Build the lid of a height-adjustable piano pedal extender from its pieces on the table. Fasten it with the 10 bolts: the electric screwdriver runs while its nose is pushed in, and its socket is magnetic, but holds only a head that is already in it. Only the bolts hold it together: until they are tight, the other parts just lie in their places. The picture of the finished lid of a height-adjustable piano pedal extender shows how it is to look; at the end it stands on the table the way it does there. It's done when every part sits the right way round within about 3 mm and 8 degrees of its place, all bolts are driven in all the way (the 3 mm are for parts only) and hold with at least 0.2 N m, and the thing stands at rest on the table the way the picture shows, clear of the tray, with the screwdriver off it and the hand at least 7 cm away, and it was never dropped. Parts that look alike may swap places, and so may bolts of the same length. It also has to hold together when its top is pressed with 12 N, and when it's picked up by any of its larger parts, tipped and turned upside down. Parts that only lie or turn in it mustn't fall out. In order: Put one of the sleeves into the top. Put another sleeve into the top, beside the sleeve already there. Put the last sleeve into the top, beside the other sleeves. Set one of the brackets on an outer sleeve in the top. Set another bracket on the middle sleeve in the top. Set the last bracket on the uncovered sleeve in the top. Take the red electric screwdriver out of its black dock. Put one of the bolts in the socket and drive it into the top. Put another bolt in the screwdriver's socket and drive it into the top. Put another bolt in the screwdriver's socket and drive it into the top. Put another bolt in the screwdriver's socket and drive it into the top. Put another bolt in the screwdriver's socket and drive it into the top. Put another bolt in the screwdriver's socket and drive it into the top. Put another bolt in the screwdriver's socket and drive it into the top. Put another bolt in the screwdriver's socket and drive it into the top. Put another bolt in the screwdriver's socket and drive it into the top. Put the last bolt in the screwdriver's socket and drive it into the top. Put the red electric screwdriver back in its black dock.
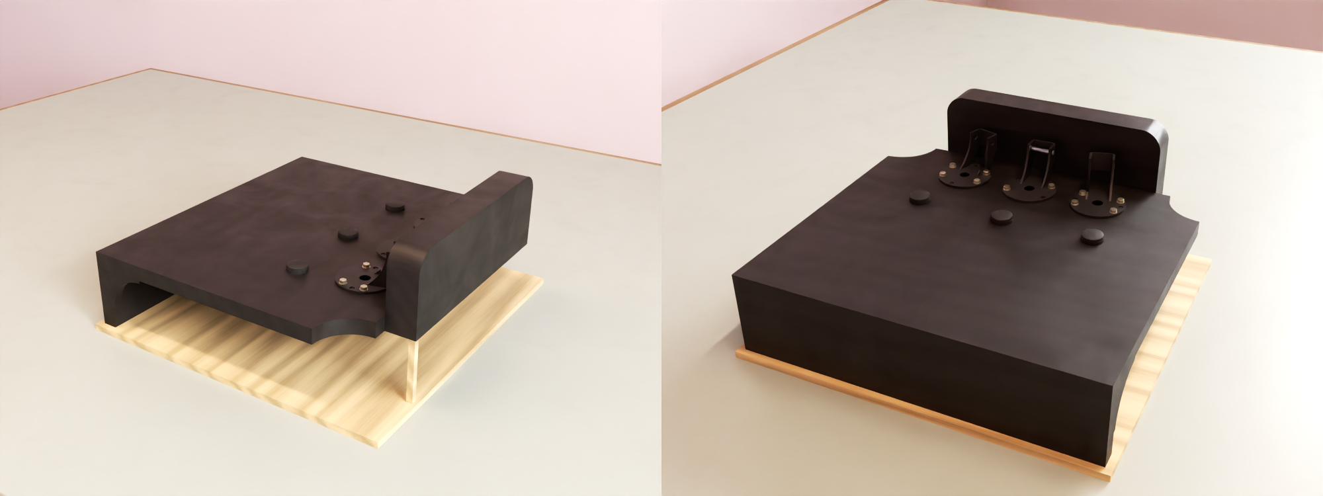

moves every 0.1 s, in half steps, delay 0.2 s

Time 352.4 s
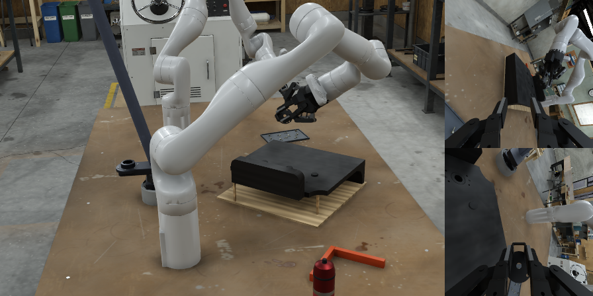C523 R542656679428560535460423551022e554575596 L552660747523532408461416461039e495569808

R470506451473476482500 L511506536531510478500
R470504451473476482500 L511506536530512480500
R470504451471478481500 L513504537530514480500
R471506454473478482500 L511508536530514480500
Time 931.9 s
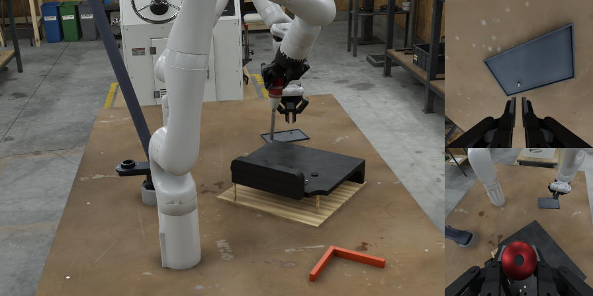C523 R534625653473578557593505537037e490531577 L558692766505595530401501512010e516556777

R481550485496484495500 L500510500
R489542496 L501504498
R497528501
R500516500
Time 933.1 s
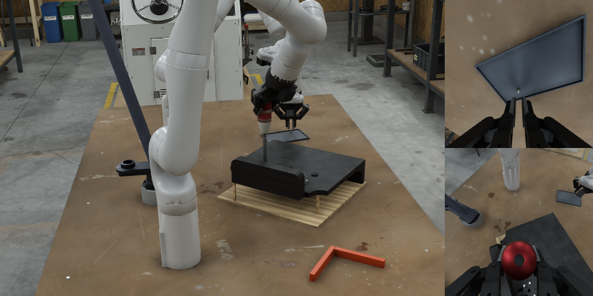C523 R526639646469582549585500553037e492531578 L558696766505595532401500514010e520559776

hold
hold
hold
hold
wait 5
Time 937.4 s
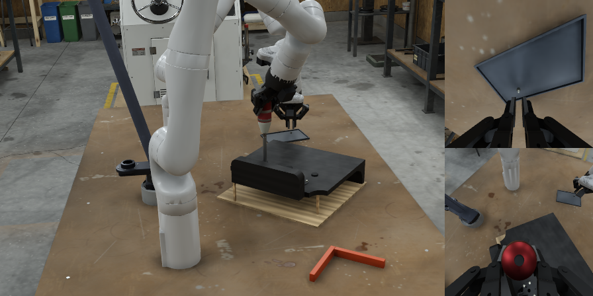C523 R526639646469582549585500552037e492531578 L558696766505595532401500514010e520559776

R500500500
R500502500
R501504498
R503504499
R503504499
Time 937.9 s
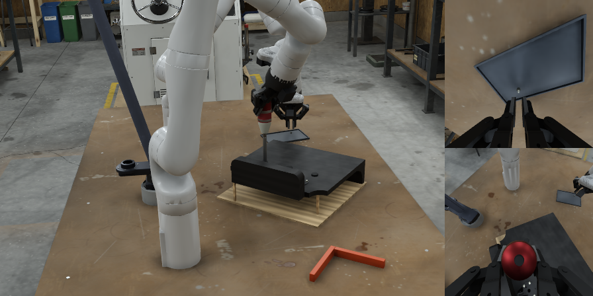C523 R526640646469582549585500553037e492531578 L558696766505595532401500514010e520559776

R500504500
R500504500
R500504500
R500504500
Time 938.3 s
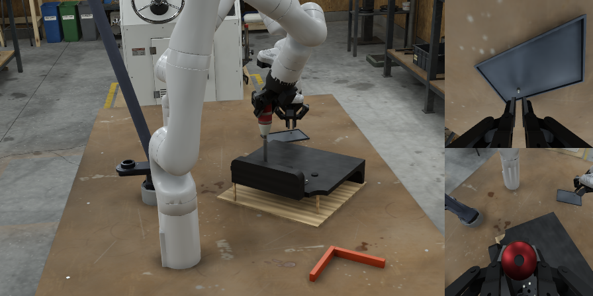C523 R527641646469582549585500552037e493531578 L558696766505595532401500514010e520559776

R501504498
R501502498
R501502498
hold
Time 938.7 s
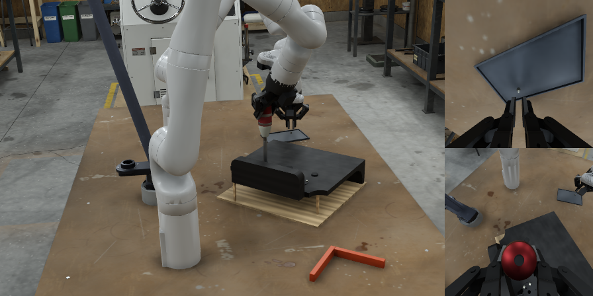C523 R527642646469582549585500553037e493531579 L558696766505595532401500514010e520559776

R498500499
hold
hold
hold
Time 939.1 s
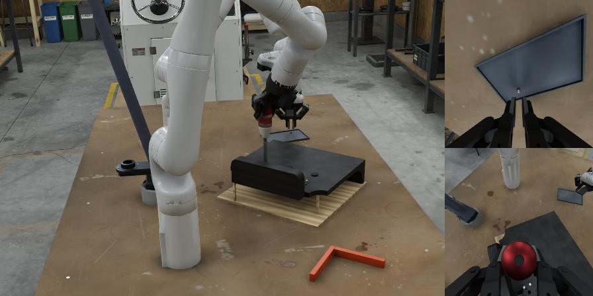C523 R527643646469581549585500552037e494531579 L558696766505595532401500514010e520559776

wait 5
R502500501
R502502501
R500504500
R500506500
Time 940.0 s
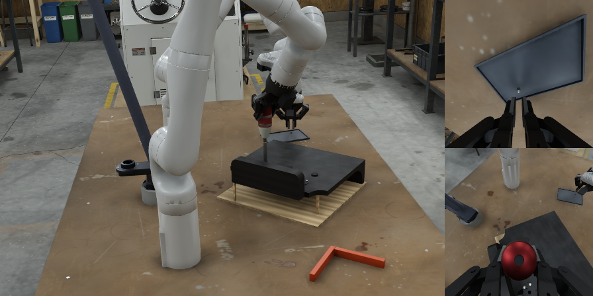C523 R527643646469582549585500552037e494531579 L558696766505595532401500514010e520559776

R500508500
R500510500
R500510500
hold
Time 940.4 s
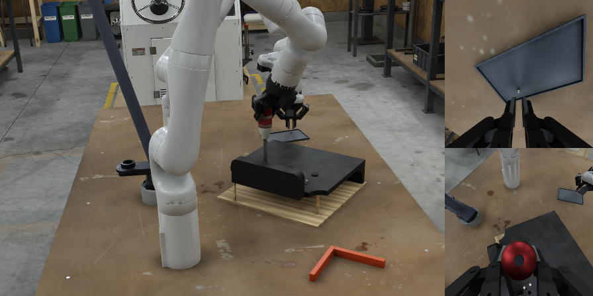C523 R527643646469582549585501553037e494532579 L558696766505595532401500514010e520559776

hold
hold
hold
hold
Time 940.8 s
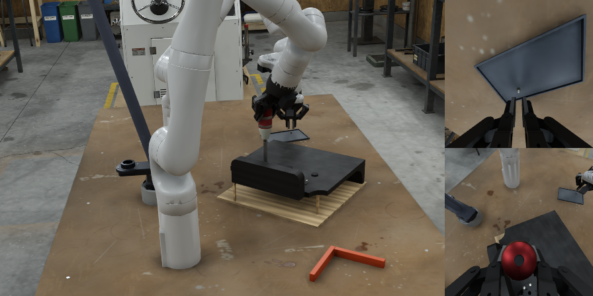C523 R527644646469582549585501553037e495532579 L558696766505595532401500514010e520559776

hold
R500508500
hold
R501508498
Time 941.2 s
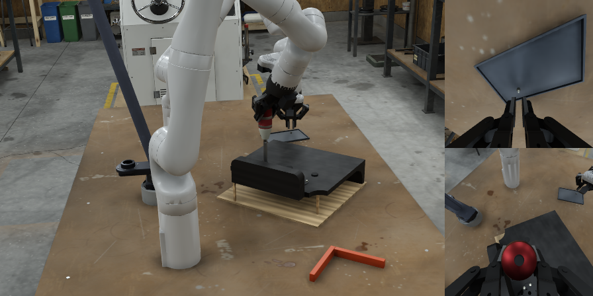C523 R527644646469582549585501553037e495532579 L558696766505595532401500514010e520559776

hold
R501508498
hold
hold
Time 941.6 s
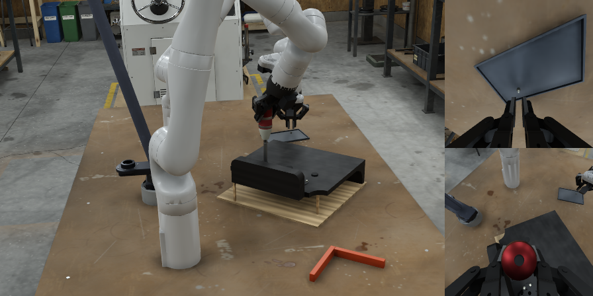C523 R527644646469581549585501553037e495532579 L558696766505595532401500514010e520559776

R500508500
R500510500
hold
R498508499
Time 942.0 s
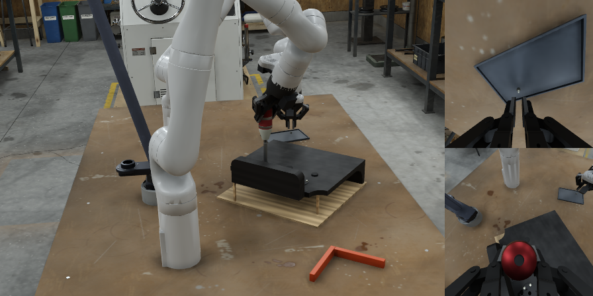C523 R527644646469581549585501553037e495532579 L558696766505595532401500514010e520559776

hold
hold
R501508498
hold
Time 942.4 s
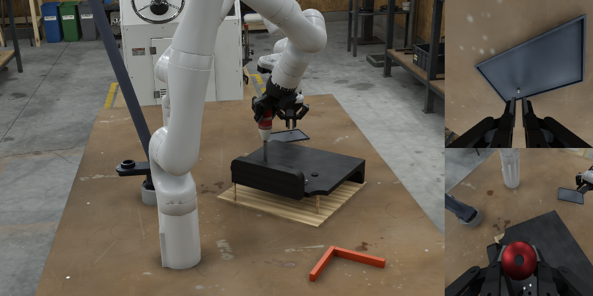C523 R527644646469581549585501552037e495532579 L558696766505595532401500514010e520559776

hold
hold
hold
R500508500
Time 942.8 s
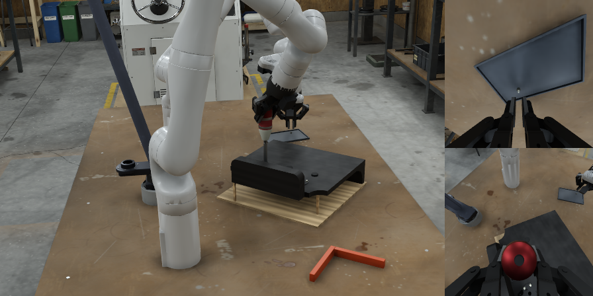C523 R527644646469581549585501553037e495532579 L558696766505595532401500514010e520559776

hold
hold
R499508502
hold
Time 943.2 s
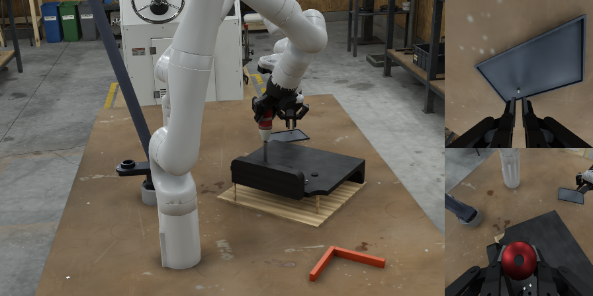C523 R527645646469581549585501553037e495532579 L558696766505595532401500514010e520559776

R498508499
hold
hold
hold
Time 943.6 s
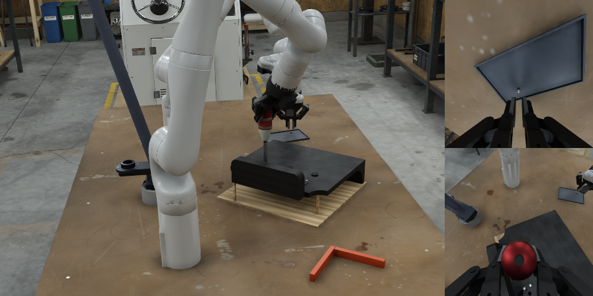C523 R527645646469582549585501553037e495532579 L558696766505595532401500514010e520559776

R500508500
hold
hold
hold
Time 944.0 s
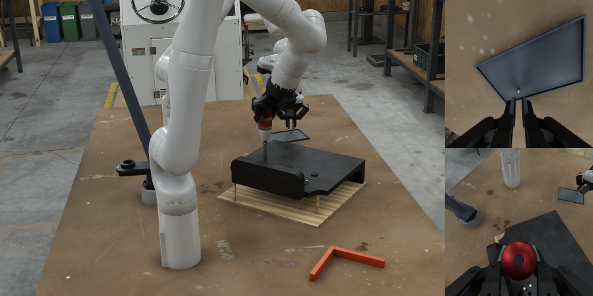C523 R527645646469582549585500553037e495532579 L558696766505595532401500514010e520559776

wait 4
R500510500
hold
hold
R500498500500500500500
hold
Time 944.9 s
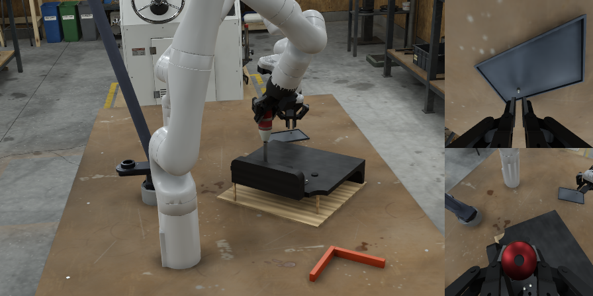C523 R527645646469581549585501553037e495532579 L558696766505595532401500514010e520559776

hold
hold
hold
hold
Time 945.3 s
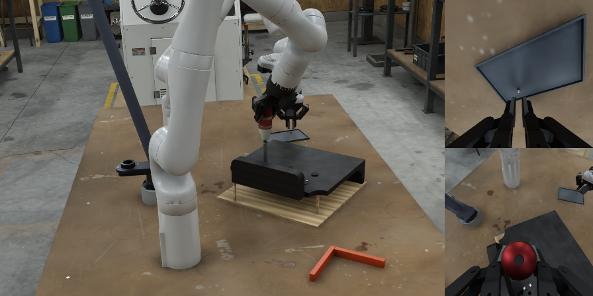C523 R527644646469582549585501553037e495532579 L558696766505595532401500514010e520559776

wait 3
R500502500
R500500500
R498498499
R500498500
R500496500
hold
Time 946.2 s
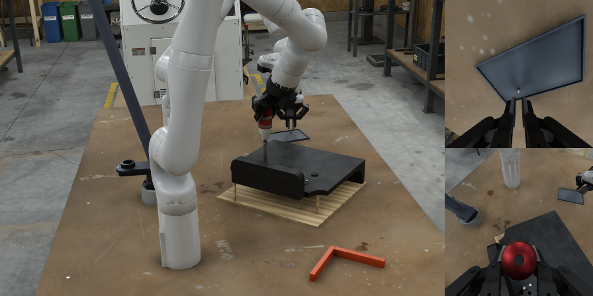C523 R527644646469582549585501553037e495532579 L558696766505595532401500514010e520559776

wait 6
R500494500
R500490500
R501488498
R503488499
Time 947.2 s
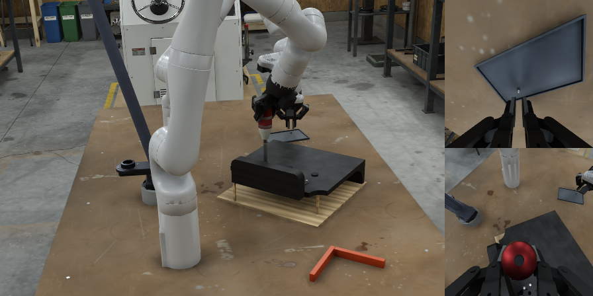C523 R527644646469582549585501553037e495532579 L558696766505595532401500514010e520559776

R503492499
R500490500
R500492500
R500492500
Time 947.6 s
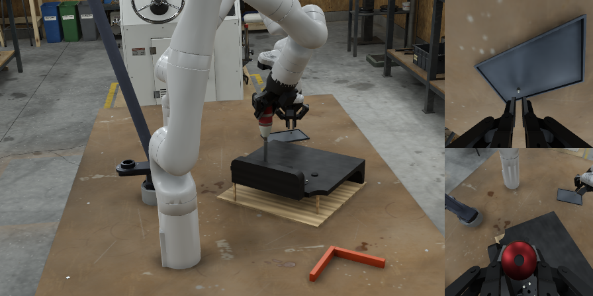C523 R527642646469582549585501552037e494531579 L558696766505595532401500514010e520559776

hold
R501496498
R501498498
hold
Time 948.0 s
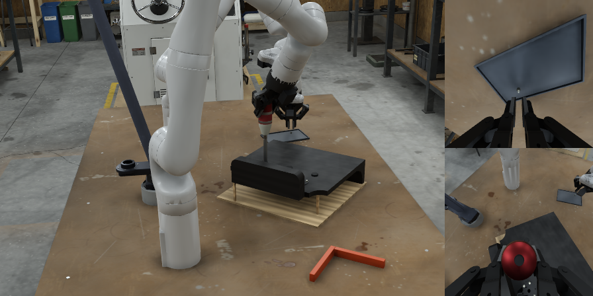C523 R527640646469582549585501553037e493531578 L558696766505595532401500514010e520559776

hold
hold
hold
hold
hold
R500498500
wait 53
R500494500 L500504500500502500500
R500492500 L500508500500504500500
R502488501 L500512500500504500500
R500490500 L502512501502504501500
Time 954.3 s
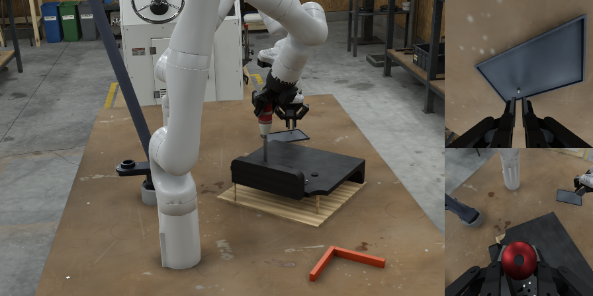C523 R527640646469581549585501553037e493531578 L558697766505595532401500514010e520559776

R500492500 L502510501
R500494500 L502508501500502500500
L500506500
L499506502
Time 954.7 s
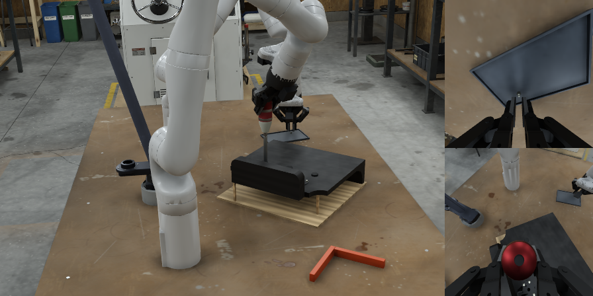C523 R527639646469582549585501553037e492531578 L558699767505594532401500517010e522561776

L500504500
hold
L501502498
L500502500500500500495
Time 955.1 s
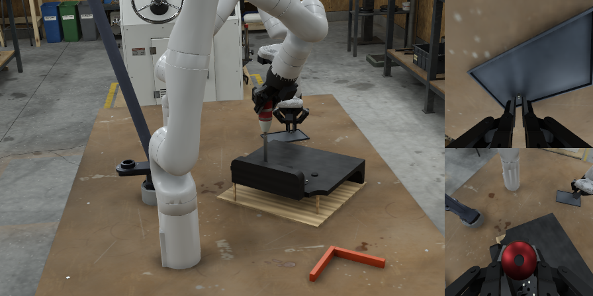C523 R527638646469582549585501553037e492531578 L558700767505595532402500517010e523562777

L500502500500500500495
L500502500500500500495
hold
L498502499
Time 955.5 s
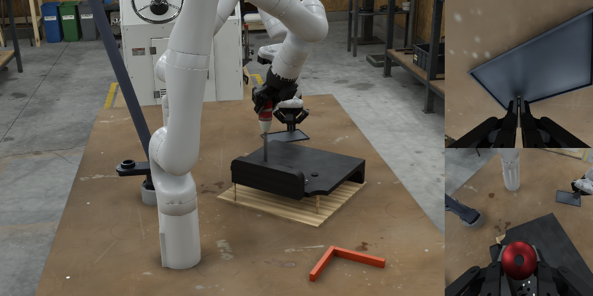C523 R527638646469582549585501553037e492531578 L558700767506595532402500517002e523562777

hold
hold
hold
hold
hold
hold
hold
L500502500
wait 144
R500494500 L500500500
R500486500 L500494500
R505474503502504501500 L499482497497496498500
R513460510502510504500 L498468496493490496500
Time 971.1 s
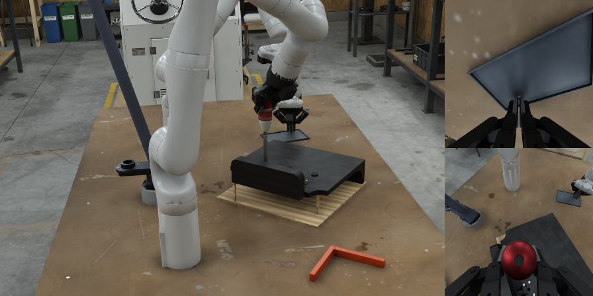C523 R527638646469581549585501553037e492531578 L558700767505595532402500517002e523562777

R525452521507516508500 L494462490488484493500
R537454540509524512500 L490464481484478491500
R550464554509528517500 L486468471480474491500
R561476562511530518500 L486474464477472492500
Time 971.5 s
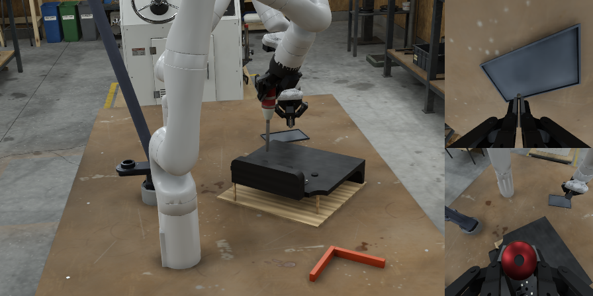C523 R531629649471579554589503545037e490531577 L557694765507596527400505509002e517557778

R568490566513530517500 L487478463477470492500
R567504568515532518500 L485480462476470493500
R566510570514530520500 L483482461476470493500e457488519
R566512570513530521500 L484482459475470495500
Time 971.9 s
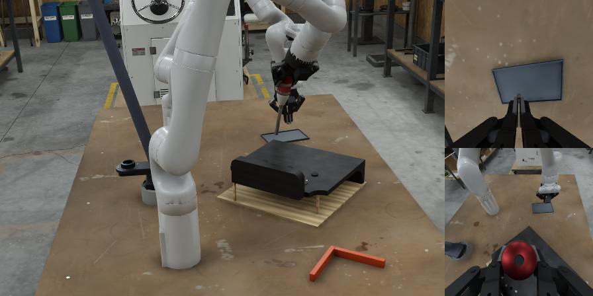C523 R544626663474570566596512525037e499533581 L554688757509599513402511486002e507551779

R566514570513530521500 L488482456475470495500
R563518571515528522500 L490482457476468498500
R563520571515526522500 L492482458475470500500
R564522573517526523500 L498476462475472500500
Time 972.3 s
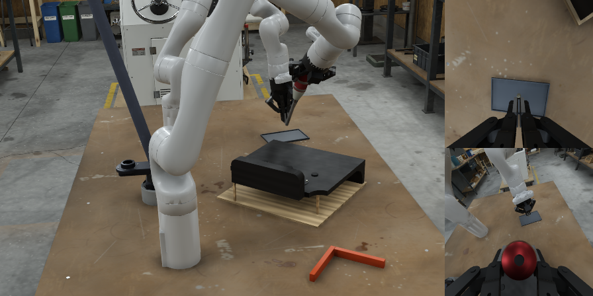C523 R558629678479560577596526505037e512539587 L551684748512599498408510463002e498548782

R558526577517526523500 L501476466478474502500
R550536574516526525500 L506478469483480502500
R535538568517522523500 L508482477488488500500
R521542560515520522500 L506488485493494501500
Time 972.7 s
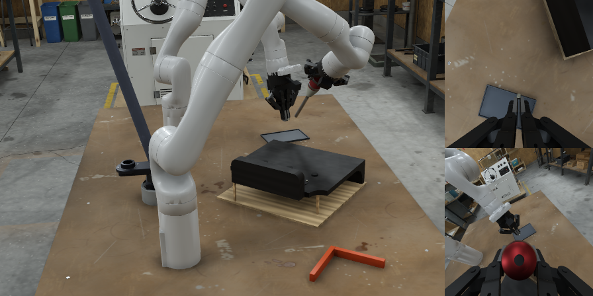C523 R571634694485548587590543492037e526548594 L550679740513598485418503443002e492548785

R508538551511516518500 L504492493
R496532539507510511500 L504496498
R491522525506506506500
R489514515
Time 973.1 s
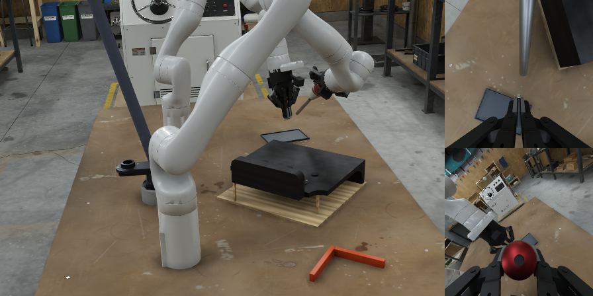C523 R575643706490538592581557485037e536557600 L552677737514597481420500440002e491548786

R492506507
R494500503
R497500501
hold
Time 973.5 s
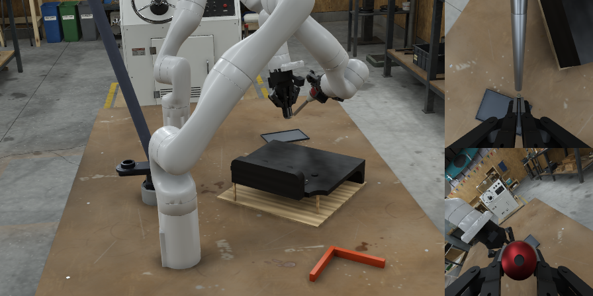C523 R573646709491536593580558485037e538560601 L552676737514597481420500440002e491548786

hold
R500498500
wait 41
L501498498
L504496498
L505496496
L503496495
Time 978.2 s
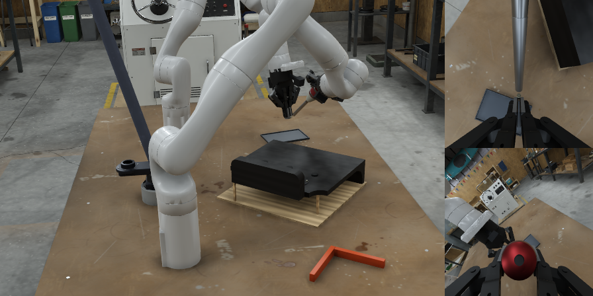C523 R573646709491536593580558485037e538560602 L552676737514597481420500440002e491548786

L501494494
L503492495
L502494497
L502496497
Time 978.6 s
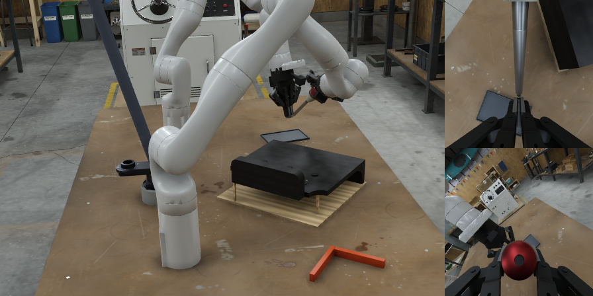C523 R573646709491536593580558485037e538560602 L553675736514597481420500440002e491548785

L502498497
L502496497
L502496497
hold
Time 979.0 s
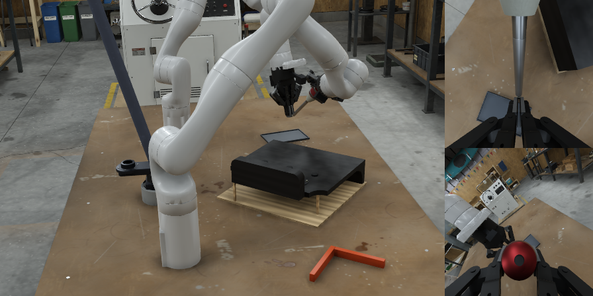C523 R573646709491536593580558485037e538560602 L553674735514597481420500440002e491547785

L503498499
L503496499501498498500
L499498497502496497500
L499498495503494495500
